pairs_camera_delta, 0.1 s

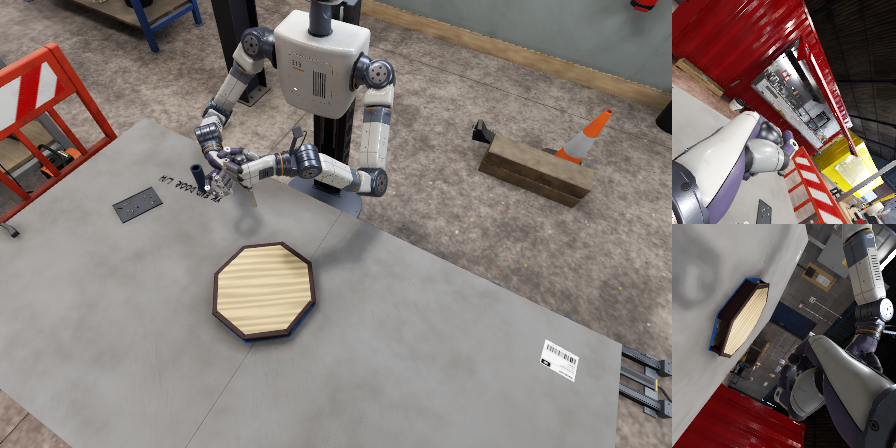R -376 -85 1052, -30 89 -36, 95 27 -11, 0, tips 18 38 106, 19 51 108, 6 45 63, -10 43 56, -22 41 51. L -290 -169 848, -93 -36 11, 34 -71 61, 0, tips 36 -64 103, 19 -35 73, 5 -33 72, -9 -29 69, -21 -28 67. Base. Camera 1048, 5 -54 -84

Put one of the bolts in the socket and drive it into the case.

R: position x=+0 y=+0 z=+0 thumb thumb_x=+1 thumb_y=+4 thumb_z=-2 index index_x=+0 index_y=-4 index_z=-2 middle middle_x=+0 middle_y=+0 middle_z=+0 ring ring_x=+0 ring_y=+0 ring_z=+0 little little_x=+0 little_y=+0 little_z=+0 | L: position x=+37 y=+9 z=-3 rotation rx=-0.5 ry=+4.1 rz=+5.1 thumb thumb_x=-2 thumb_y=-10 thumb_z=-6 index index_x=+1 index_y=-8 index_z=-19 middle middle_x=+0 middle_y=-10 middle_z=-19 ring ring_x=-1 ring_y=-11 ring_z=-20 little little_x=-1 little_y=-13 little_z=-21
